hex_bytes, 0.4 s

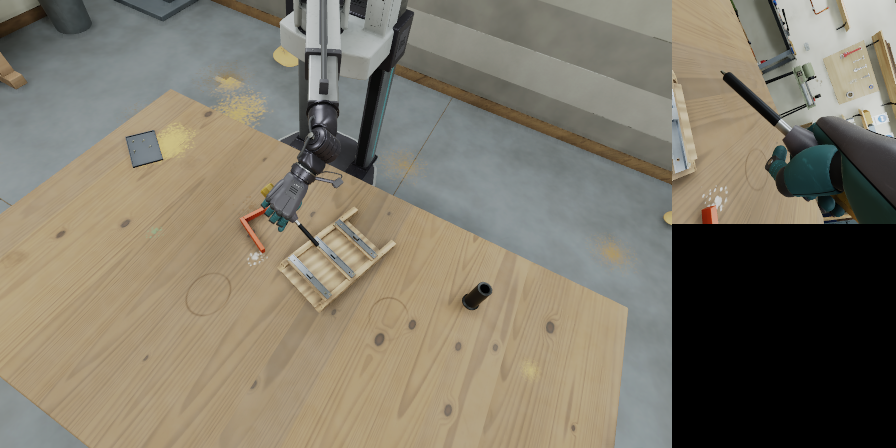R -99 779 494, -49 87 -9, -26 -24 -94, 0, tips 35 65 102, 19 31 73, 6 29 74, -8 26 68, -20 27 68. Base. Camera 943, 6 84 54, 100 -7 0

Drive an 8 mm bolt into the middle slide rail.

AC693B67B565470369FFF800800800800800800800800800800800800800800800800800800
